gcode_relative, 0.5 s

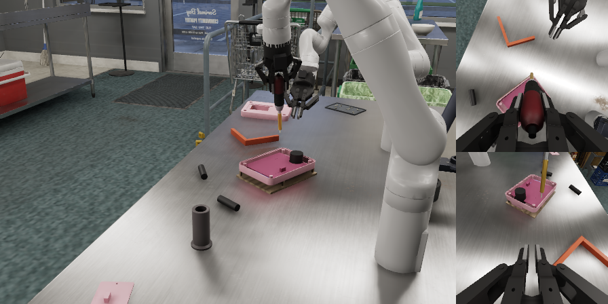R 393 -269 115, 1 76 -65, 100 3 5, 10. L 415 -45 261, 0 -33 -94, -92 -36 13, 29. Camera 152 1186 579, 29 -87 -39, -95 -32 0

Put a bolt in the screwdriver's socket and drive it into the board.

T1 G91 G1 X8.2 Y-106.8 Z-10.7 A-11.1 B-2.9 C4.5 S10.0
T2 G91 G1 X53.2 Y74.4 Z-7.5 A15.7 B-0.1 C0.0 S19.5
